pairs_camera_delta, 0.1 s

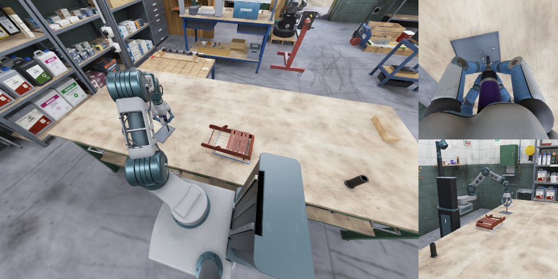R -286 -119 910, 0 56 83, 99 -10 7, 20, tips 0 -20 155, 20 0 155, 0 19 155, -19 0 154. Base. Head -75 54. Camera 776, 0 -59 -81

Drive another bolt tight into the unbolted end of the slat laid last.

position x=+2 y=+0 z=-4 rotation rx=+0.0 ry=+0.0 rz=-0.1 grip=-15 thumb thumb_x=+0 thumb_y=+24 thumb_z=-15 index index_x=-38 index_y=-10 index_z=-28 middle middle_x=+2 middle_y=-29 middle_z=-19 ring ring_x=+35 ring_y=-10 ring_z=-26 | base forward=+0 left=+0 turn_left=+0.0
